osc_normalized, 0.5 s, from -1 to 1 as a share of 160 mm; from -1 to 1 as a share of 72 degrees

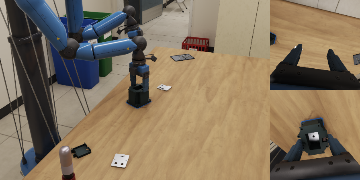R 492 56 92, 0 0 -100, 90 -44 0, 74. L 382 352 173, 26 1 -97, 0 100 1, 76. Base. Camera 942 -1146 737, -33 83 -46, 93 36 -2

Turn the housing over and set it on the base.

[0.001, -0.001, 0.005, -0.003, -0.003, 0.001, -0.83, 0.000, 0.000, 0.000, 0.000, 0.000, 0.000, -0.62, 0.000, 0.000, 0.000]
